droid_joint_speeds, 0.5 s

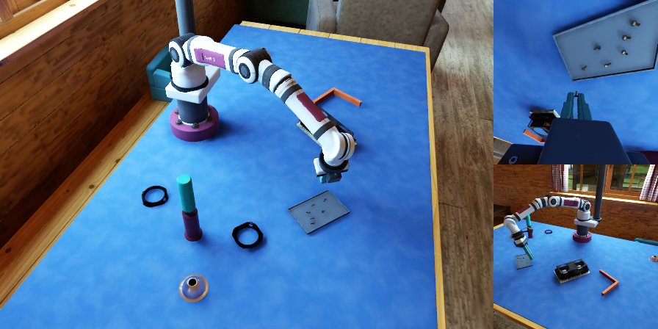R joints 29 71 43 -9 98 -1, 483 -163 56, -4 43 -90, -90 -41 -15, 6. Camera 486 -901 814, -22 67 -71, 95 31 0

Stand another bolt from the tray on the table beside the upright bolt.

[0.17, 0.13, 0.30, 0.54, 0.33, 0.04, 1.00]
